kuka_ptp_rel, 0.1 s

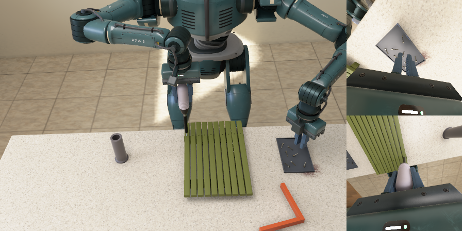R joints 104 30 -94 104 103 -89 72, 424 -80 222, 0 1 -100, 3 -100 -1, 34. L joints 63 54 -70 96 74 -89 168, 474 291 58, 0 -1 -100, 78 63 -1, 12. Torso joints 345. Base. Camera 1299 -4 986, -72 -9 -69, -5 100 -8

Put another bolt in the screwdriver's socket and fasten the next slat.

R: GRIP(0.4)
L: PTP_REL {A1 -0.10, A2 -0.04, A3 -0.03, A4 -0.08, A5 -0.08, A6 0.11, A7 -0.02}
